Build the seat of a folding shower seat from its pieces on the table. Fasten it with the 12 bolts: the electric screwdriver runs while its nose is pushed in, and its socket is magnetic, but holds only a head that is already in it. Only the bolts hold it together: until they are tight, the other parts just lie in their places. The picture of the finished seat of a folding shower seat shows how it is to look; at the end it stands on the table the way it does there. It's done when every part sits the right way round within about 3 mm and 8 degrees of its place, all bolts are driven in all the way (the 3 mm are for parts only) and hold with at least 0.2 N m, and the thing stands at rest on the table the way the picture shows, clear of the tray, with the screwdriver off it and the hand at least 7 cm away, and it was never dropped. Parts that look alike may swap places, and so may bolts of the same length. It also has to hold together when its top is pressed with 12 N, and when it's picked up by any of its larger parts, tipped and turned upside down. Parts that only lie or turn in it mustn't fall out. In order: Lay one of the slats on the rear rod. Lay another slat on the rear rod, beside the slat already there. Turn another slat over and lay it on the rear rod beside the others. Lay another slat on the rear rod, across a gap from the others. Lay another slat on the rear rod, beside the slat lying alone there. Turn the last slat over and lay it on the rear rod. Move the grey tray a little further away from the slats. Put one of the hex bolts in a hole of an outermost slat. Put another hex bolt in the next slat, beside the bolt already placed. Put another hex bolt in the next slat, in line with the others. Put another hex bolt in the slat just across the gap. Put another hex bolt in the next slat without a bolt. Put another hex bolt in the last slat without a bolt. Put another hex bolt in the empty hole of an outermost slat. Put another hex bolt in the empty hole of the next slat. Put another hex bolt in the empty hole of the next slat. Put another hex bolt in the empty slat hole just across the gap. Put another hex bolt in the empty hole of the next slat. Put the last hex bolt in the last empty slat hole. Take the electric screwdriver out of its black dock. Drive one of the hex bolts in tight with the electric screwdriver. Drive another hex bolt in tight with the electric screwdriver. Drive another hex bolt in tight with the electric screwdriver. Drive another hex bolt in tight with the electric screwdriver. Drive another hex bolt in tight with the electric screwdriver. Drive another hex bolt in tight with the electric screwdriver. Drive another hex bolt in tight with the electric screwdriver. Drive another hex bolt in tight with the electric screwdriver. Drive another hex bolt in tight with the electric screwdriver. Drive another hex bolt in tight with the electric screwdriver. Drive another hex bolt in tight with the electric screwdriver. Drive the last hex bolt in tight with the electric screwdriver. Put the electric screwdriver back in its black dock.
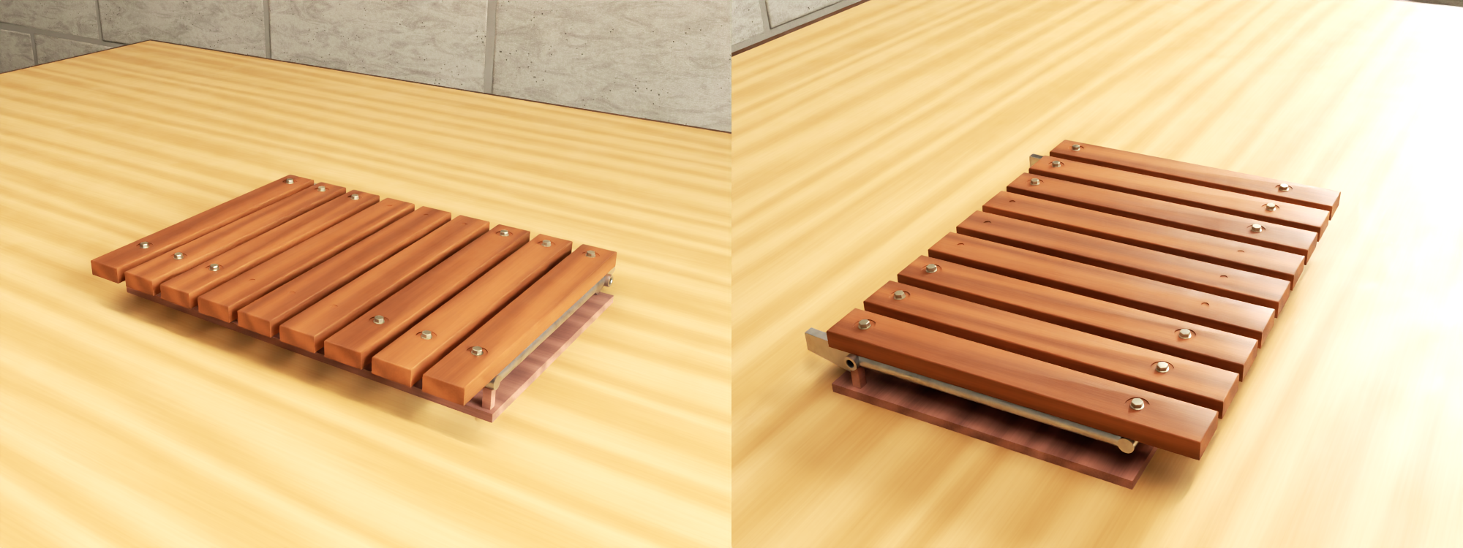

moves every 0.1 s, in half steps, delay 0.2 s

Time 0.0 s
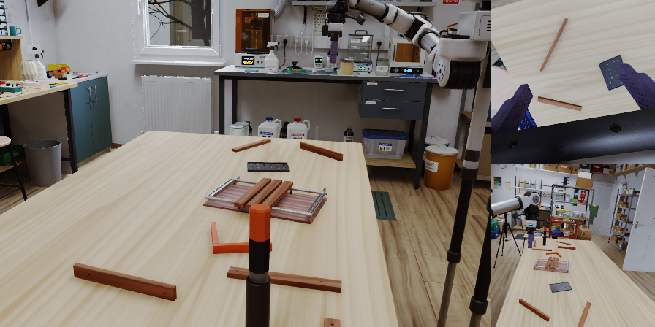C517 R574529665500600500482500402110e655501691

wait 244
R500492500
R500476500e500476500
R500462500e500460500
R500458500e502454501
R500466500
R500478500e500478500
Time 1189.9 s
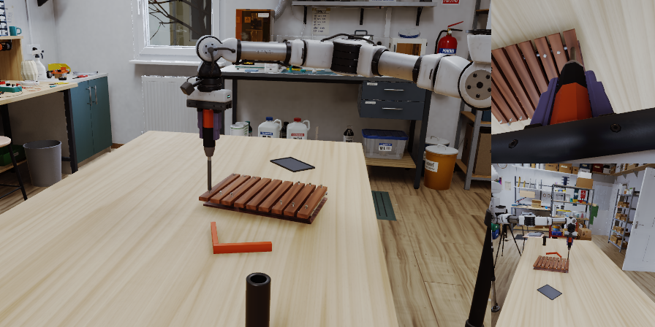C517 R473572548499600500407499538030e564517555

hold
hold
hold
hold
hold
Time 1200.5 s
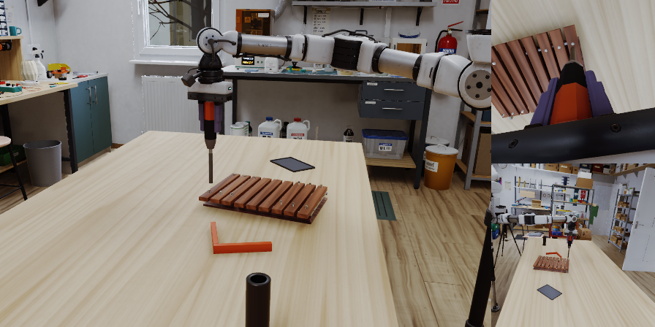C517 R474567549500600500407500538030e564515555

R497506498
R498508499
R500508497
R501508498
R500508500
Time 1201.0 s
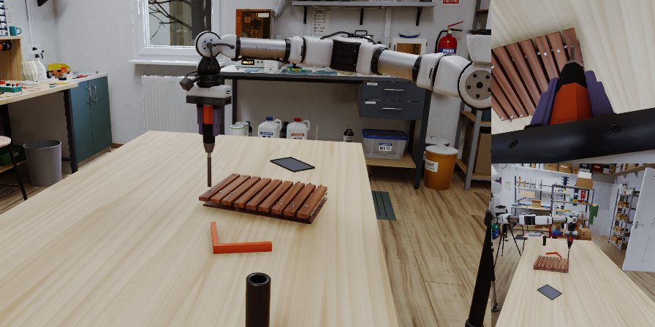C517 R473570548500600500407500538030e563516554

R502506501
R502502501
R502500501
R500500500
R498500499
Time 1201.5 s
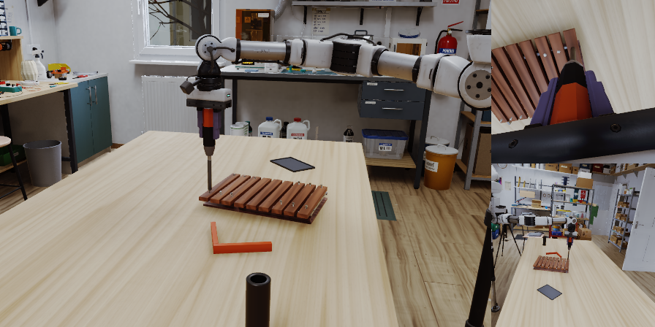C517 R473571548500600500407500538030e563517555

hold
R498500499
hold
R500500500
R502500501
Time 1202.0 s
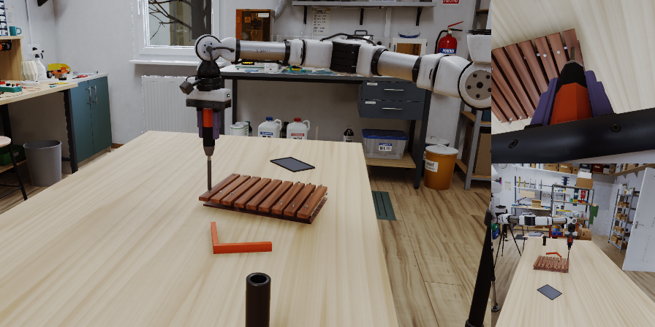C517 R473571548500600500407500538030e563517554

hold
hold
R502500501
hold
hold
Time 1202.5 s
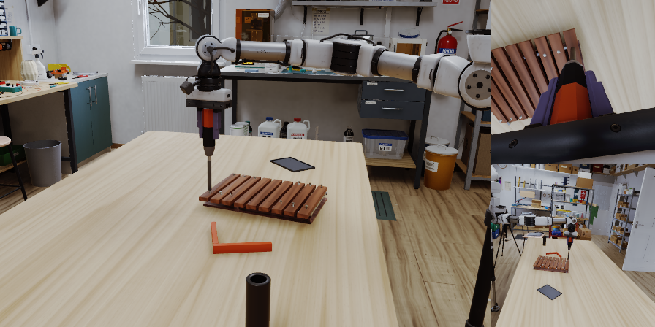C517 R473572548500600500407500538030e563517555

hold
hold
hold
hold
hold
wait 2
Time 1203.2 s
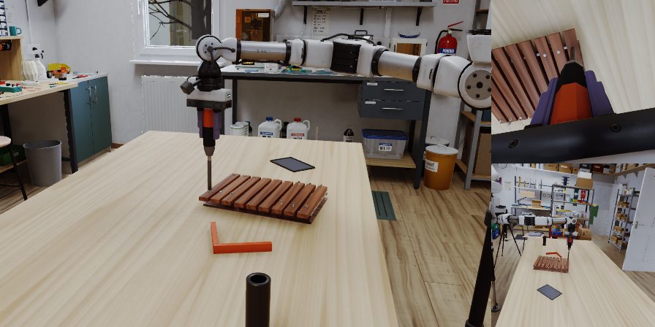C517 R473572548500600500407500538030e564517555

hold
hold
hold
hold
hold
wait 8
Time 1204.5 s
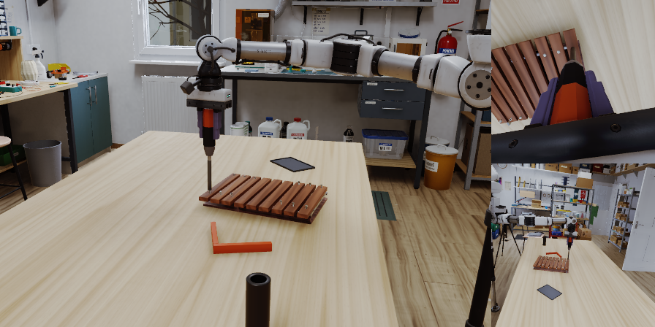C517 R473572548500600500407500538030e564517555

hold
hold
hold
hold
hold
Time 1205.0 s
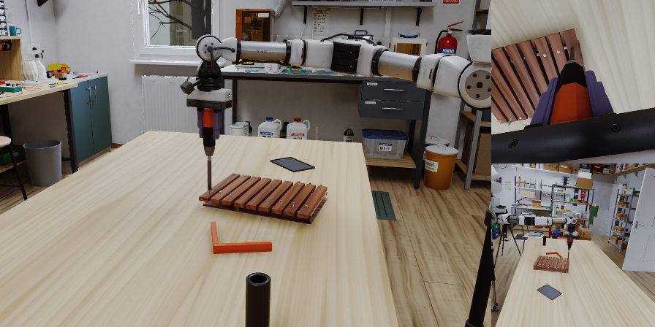C517 R473572548500600500407500538030e564517555

hold
hold
hold
hold
hold
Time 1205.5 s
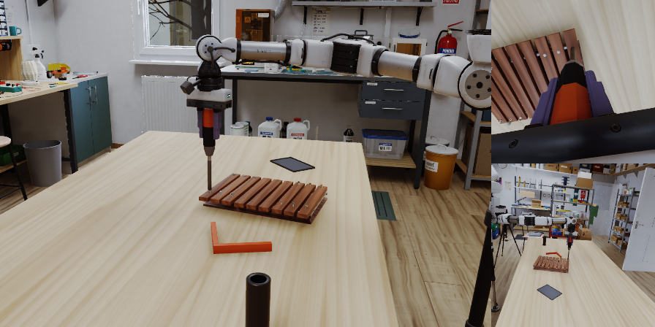C517 R473572548500600500407500538030e564517555

hold
hold
hold
hold
hold
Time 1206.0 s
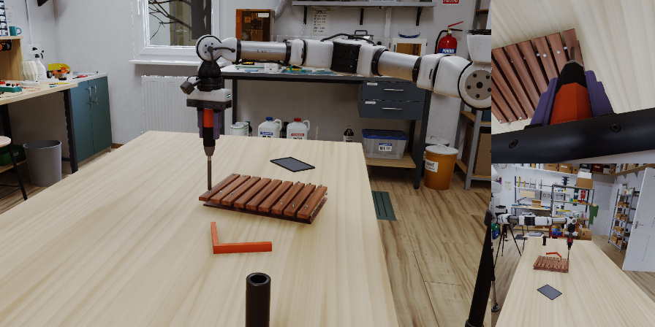C517 R473572548500600500407500538030e564517555

hold
R499502502
hold
R500504500
R501506498
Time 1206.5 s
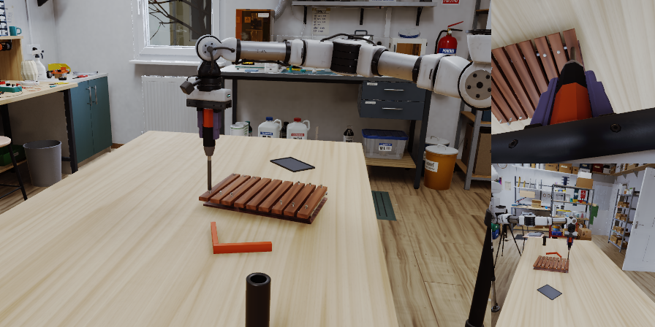C517 R473572548500600499407500538030e563517555

R502506501
R502506501
R500504500
R501504498
R500504497
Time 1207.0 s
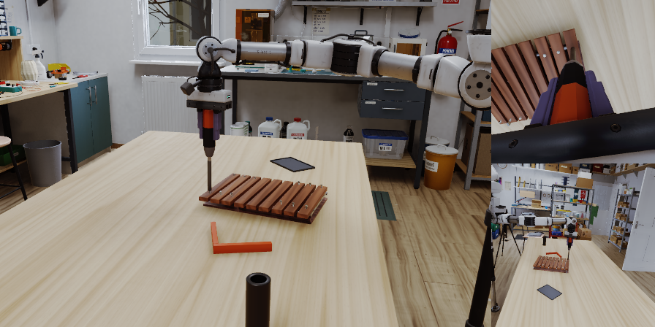C517 R473572548500600499407500538030e563517555

hold
hold
hold
R500504500
hold
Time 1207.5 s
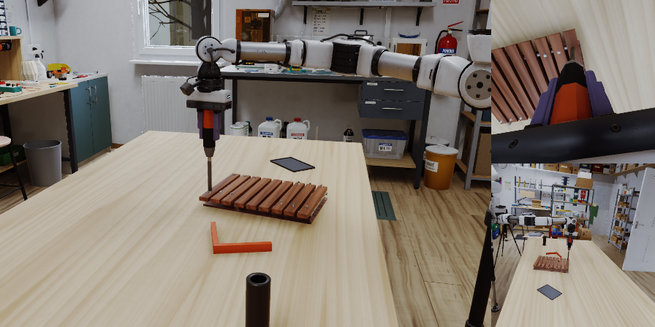C517 R473572548500600500407500538030e563517555

hold
hold
hold
hold
hold
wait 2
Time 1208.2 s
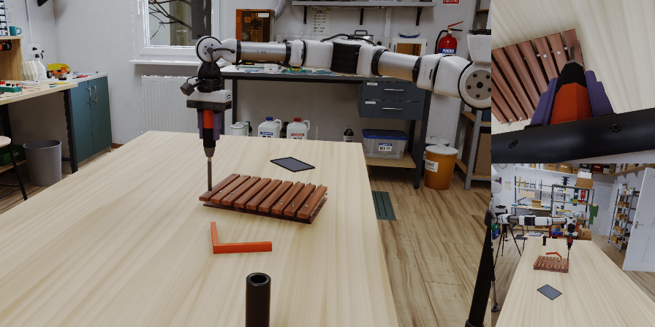C517 R473572548500600500407500538030e563517555

hold
hold
hold
hold
hold
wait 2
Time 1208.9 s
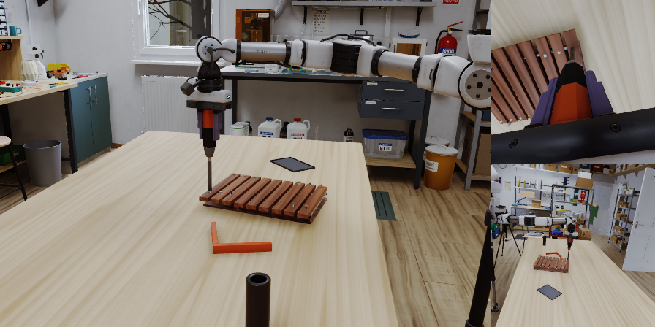C517 R473572548500600500407500538030e563517555

hold
R500502500
R500500500
hold
R502498501
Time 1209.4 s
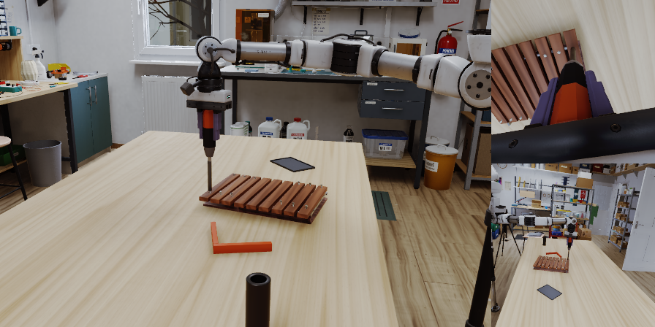C517 R473572548500600500407500538030e563517555

hold
hold
hold
hold
hold
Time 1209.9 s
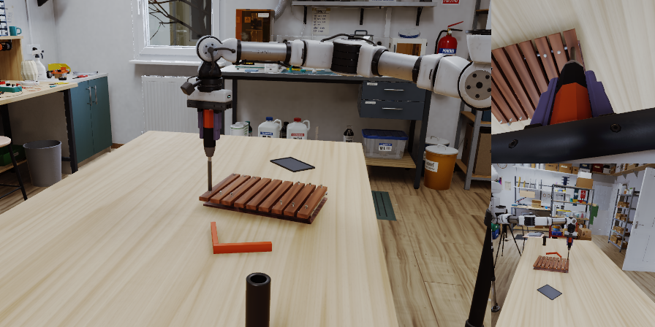C517 R473572548500600499407500538030e564517555

hold
hold
hold
hold
hold
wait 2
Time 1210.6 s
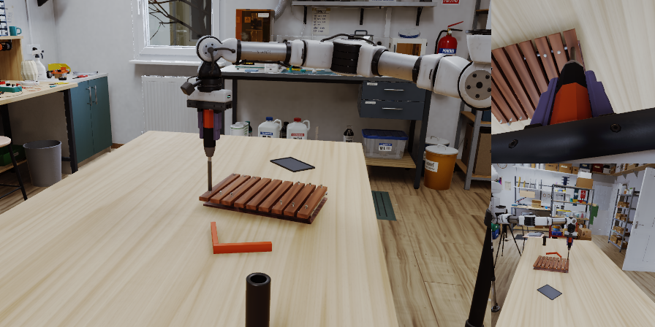C517 R473572548500600500407500538030e564517555

hold
hold
hold
hold
hold
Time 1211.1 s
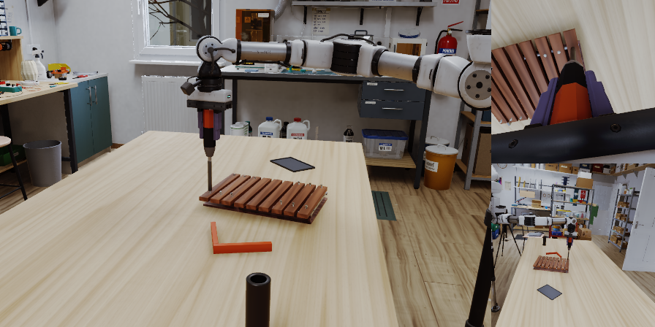C517 R473572548500600500407500538030e564517555

hold
hold
hold
hold
hold
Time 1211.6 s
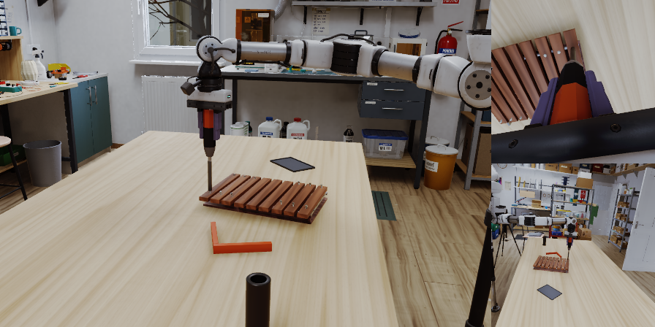C517 R473572548500600500407500538030e564517555

hold
hold
hold
hold
hold
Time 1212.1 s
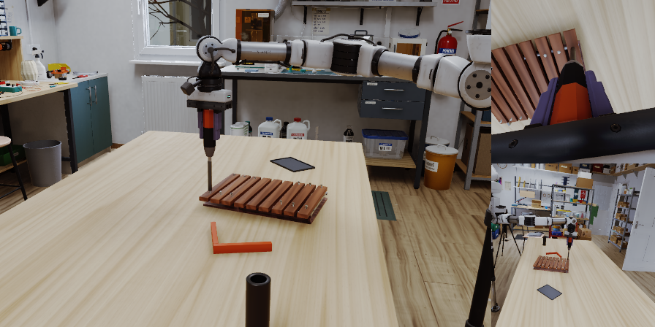C517 R473572548500600500407500538030e564517555

hold
hold
hold
hold
hold
hold
